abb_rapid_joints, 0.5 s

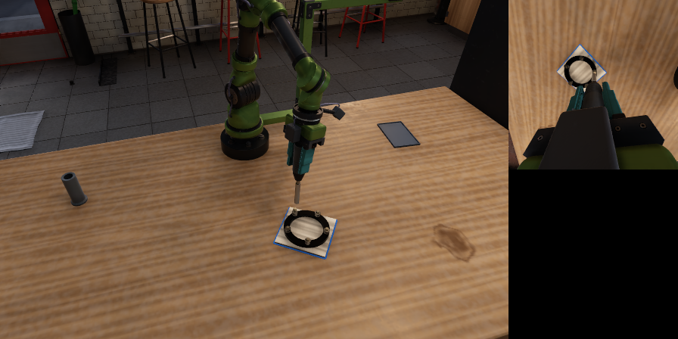R joints -27 8 -15 108 -28 72 67, 369 51 195, 9 -14 -99, -95 -32 -5, 34. Camera 1023 -227 782, -74 19 -65, 26 96 -2
MoveAbsJ [-26.5,7.5,-14.6,108.4,-27.6,71.8,67.5], vmax, fine, tool0;
g_MoveTo 33.9;

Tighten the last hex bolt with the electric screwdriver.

MoveAbsJ [-26.3,7.0,-14.8,109.0,-27.7,71.7,67.1], vmax, fine, tool0;
g_MoveTo 0.0;
